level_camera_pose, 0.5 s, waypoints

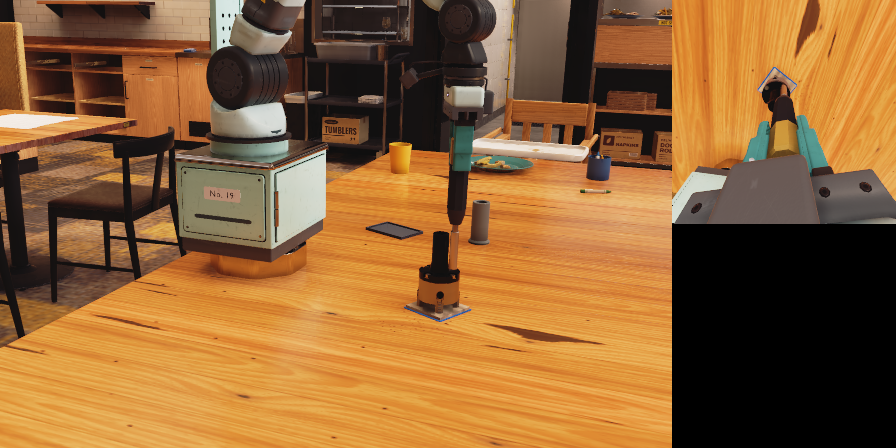R 204 231 1222, 0 100 0, 1 0 -100, 30. Camera 498, 0 27 96, 100 -1 0
R551558556500600500501500400030

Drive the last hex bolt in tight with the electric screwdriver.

R551559556500600500500500400000
